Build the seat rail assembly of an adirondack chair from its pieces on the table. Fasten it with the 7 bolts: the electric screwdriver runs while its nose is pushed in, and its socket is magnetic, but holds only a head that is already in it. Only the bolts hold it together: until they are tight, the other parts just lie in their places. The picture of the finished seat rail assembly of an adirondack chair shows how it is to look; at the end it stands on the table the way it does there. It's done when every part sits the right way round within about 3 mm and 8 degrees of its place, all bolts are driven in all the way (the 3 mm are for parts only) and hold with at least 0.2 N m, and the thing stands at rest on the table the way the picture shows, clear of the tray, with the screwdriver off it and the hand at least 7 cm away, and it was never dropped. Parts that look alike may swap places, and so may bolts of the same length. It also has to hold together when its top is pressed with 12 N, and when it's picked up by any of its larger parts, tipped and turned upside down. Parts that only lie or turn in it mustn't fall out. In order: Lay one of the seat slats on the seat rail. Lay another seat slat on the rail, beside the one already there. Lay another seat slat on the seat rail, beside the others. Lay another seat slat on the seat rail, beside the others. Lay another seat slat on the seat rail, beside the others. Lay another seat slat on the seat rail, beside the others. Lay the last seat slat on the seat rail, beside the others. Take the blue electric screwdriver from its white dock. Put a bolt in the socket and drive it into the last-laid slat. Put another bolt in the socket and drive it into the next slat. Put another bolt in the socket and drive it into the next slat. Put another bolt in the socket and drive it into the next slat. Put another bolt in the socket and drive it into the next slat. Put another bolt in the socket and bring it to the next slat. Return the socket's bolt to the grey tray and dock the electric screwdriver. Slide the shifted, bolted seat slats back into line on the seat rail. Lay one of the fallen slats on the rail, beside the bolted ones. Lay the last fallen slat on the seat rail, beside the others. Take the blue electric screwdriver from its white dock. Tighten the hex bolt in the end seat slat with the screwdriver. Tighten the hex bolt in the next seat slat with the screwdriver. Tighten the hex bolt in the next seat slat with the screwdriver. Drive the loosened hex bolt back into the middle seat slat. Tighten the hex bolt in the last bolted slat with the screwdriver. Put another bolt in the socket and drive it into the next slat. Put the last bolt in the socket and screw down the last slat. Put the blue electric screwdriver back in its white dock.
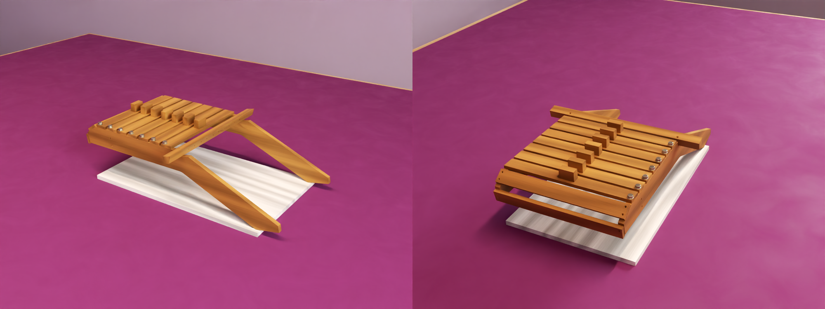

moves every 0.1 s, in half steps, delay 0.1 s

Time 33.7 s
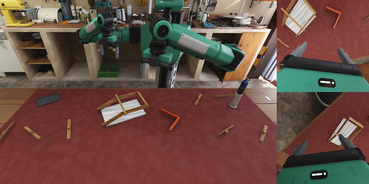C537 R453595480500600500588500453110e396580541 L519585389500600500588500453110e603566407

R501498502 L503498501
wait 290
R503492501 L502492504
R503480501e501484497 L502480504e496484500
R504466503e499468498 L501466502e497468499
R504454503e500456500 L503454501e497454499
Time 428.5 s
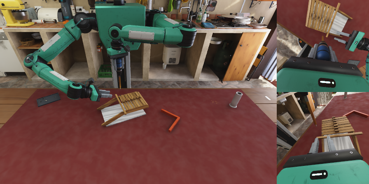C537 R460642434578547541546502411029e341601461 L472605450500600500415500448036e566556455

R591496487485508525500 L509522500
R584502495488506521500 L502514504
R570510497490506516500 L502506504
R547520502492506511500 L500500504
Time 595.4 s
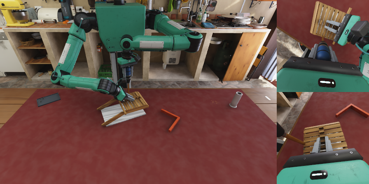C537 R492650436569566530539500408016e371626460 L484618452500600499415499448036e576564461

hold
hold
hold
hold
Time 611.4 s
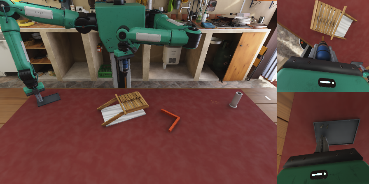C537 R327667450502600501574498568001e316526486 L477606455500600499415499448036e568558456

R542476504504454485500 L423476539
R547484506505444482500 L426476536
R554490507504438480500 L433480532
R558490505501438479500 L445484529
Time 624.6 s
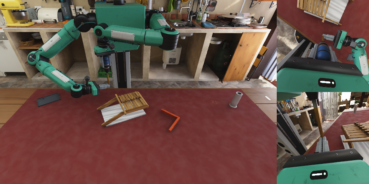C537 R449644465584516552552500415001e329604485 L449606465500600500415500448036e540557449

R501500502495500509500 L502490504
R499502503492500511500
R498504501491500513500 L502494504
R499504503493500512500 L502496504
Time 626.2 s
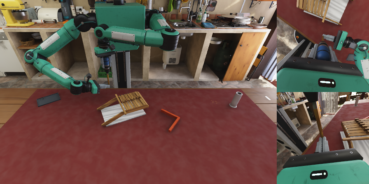C537 R449645465582528550552500415001e328600483 L449607465499600500415499448036e540558449

L503500505
L502496504
hold
hold
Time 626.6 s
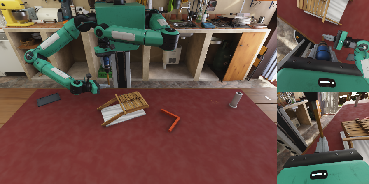C537 R449645465582527550552500415001e328600483 L449607465499600499415499448036e540557449

hold
hold
hold
hold
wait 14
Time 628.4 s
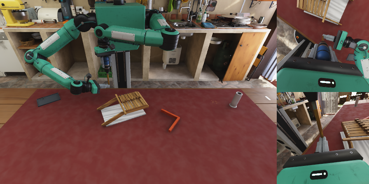C537 R449645465582527550552500415000e328601483 L449607465499600499415499448036e540557449

hold
hold
hold
hold
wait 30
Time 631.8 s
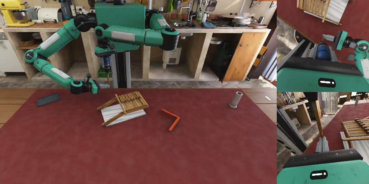C537 R449645465582527550552500415000e328601483 L449607465499600499415499448036e540557449

hold
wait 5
R501498502500500500514 L502498504
R501498502500500500512
hold
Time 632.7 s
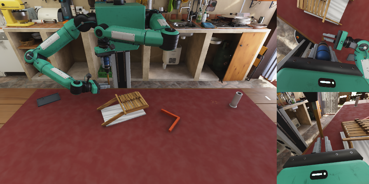C537 R449645465582527550552500415012e328601483 L449607465500600500415499448036e540557449

hold
L501494502
hold
L501494502
R501498502 L502492504
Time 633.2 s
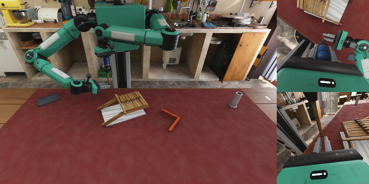C537 R448645465582527550552500415012e328601483 L449607465499600500415499448036e540557449

R498498501 L502492504
R495498498 L504490503
R492498497 L504486503
R489496496 L504482505
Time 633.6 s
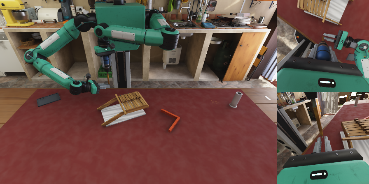C537 R447645464582527550552500415012e327600483 L449605465499600500415499448036e540556449

R491496495 L507482505
R495494494498500501500 L513480505
R507494488497502504500 L526480499
R526494481495502509500 L543484493
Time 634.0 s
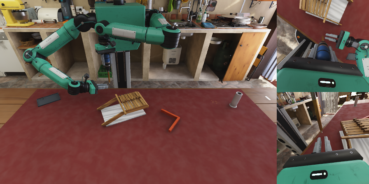C537 R446644462582529550552500414012e327599482 L452602465499600499415499448036e543555449

R548494475494502512518 L563490487
R565494469492504515500 L580496481
R579494462492506520500e549524441 L589500477
R586494458490508520500 L588504475
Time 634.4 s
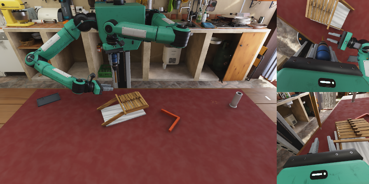C537 R459643455579540546549502413030e335604473 L467601461499600500415499448036e560555453

R589494455488508521500 L584508475
R592492456488508521500 L576512479
R590492457489508519500 L562516486
R594492459489508519500 L546520489
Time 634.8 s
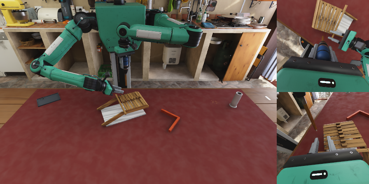C537 R478642445575554538544502410030e350609458 L483605456499600500415499448036e576557460

R585496464489508519500 L527522496
R574502469490506516500 L513522500
R553512477493506512500 L504518503
R535522485495504507500 L499510503
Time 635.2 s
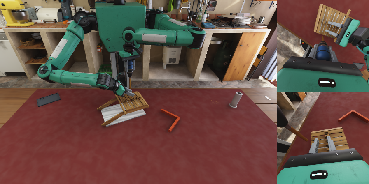C537 R494643438569565531540501408030e367611447 L487610455499600499415499448036e579560462

R517528494495502504500 L499502503
R505528497
R503524501 L500498504
R501520502
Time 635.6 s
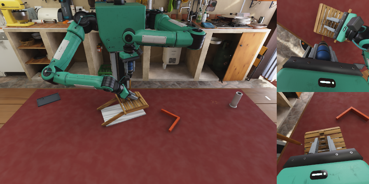C537 R496649437568567529539500408030e370613447 L487611455499600499415499448036e579560462

R500512504 L501498502
L501498502
R498506505
hold
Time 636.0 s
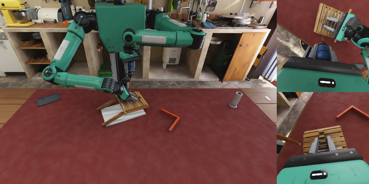C537 R496650437569567529539500408030e370613448 L487611455499600499415499448036e579560462

hold
hold
hold
hold
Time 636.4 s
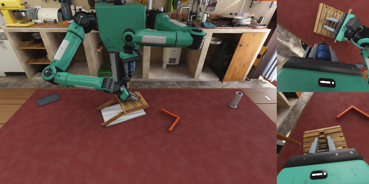C537 R496650437569567529539500408030e369613448 L487611455499600499415499448036e579561462

hold
hold
hold
hold
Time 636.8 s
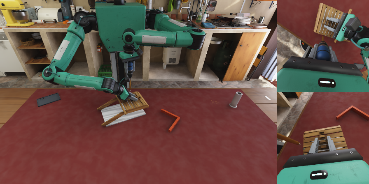C537 R496650437569567529539500408030e369613448 L487611455499600499415499448036e579560462

hold
hold
hold
hold
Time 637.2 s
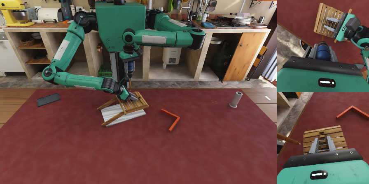C537 R496650437569567529539500408030e369613448 L487611455499600499415499448036e579560462

hold
hold
hold
hold
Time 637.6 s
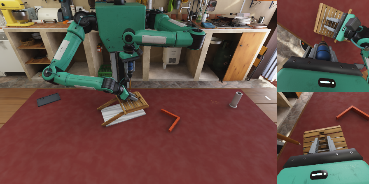C537 R496650437569567529539500408030e369613448 L487611455499600499415499448036e579560462

hold
hold
hold
hold
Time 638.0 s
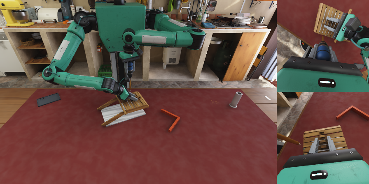C537 R496650437569567529539500408030e369613448 L487611455499600499415499448036e579560462

hold
hold
hold
hold
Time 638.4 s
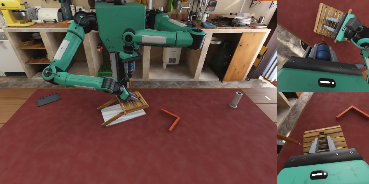C537 R496650437569567529539500408030e369613448 L487611455499600499415499448036e579560462

hold
hold
hold
hold
